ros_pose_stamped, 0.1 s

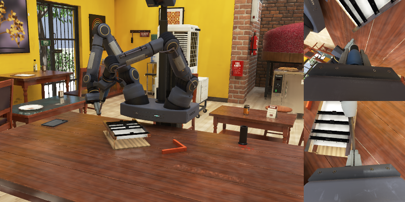R 380 -221 119, 37 52 -77, 82 -58 1, 2. L 434 -146 235, -33 -47 -82, 94 -9 -32, 34. Base. Camera 1743 776 535, -88 -42 -20, -44 90 2
right_pose: {position: {x: 0.3800, y: -0.2213, z: 0.1193}, orientation: {x: -0.835, y: -0.435, z: -0.300, w: 0.152}}
right_gripper: {position: 0.0015}
left_pose: {position: {x: 0.4338, y: -0.1461, z: 0.2345}, orientation: {x: 0.675, y: 0.674, z: -0.296, w: 0.055}}
left_gripper: {position: 0.0340}
base: {forward: 0.0000, left: 0.0000, turn_left: 0.000}

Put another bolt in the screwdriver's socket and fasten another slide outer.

right_pose: {position: {x: 0.3787, y: -0.2216, z: 0.1210}, orientation: {x: -0.835, y: -0.434, z: -0.302, w: 0.153}}
right_gripper: {position: 0.0000}
left_pose: {position: {x: 0.4331, y: -0.1466, z: 0.2345}, orientation: {x: 0.675, y: 0.673, z: -0.297, w: 0.055}}
left_gripper: {position: 0.0239}
base: {forward: 0.0000, left: -0.0001, turn_left: 0.000}
